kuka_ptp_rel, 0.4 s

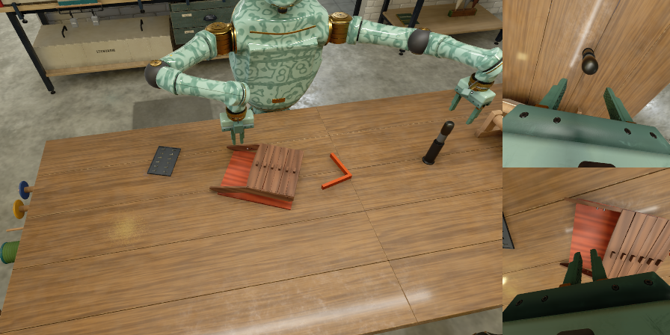R joints 106 53 -90 115 -123 111 -153, 470 -229 162, 1 1 -100, 0 100 1, 17. L joints 107 60 -75 52 130 -134 146, 551 567 239, 0 0 -100, -97 -25 0, 69. Torso joints 234. Base. Camera 1353 -336 1068, -63 11 -77, 17 98 0

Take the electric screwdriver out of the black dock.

L: PTP_REL {A1 -3.70, A2 0.37, A3 -0.18, A4 5.67, A5 -1.43, A6 5.06, A7 2.19}
L: GRIP(53.5)
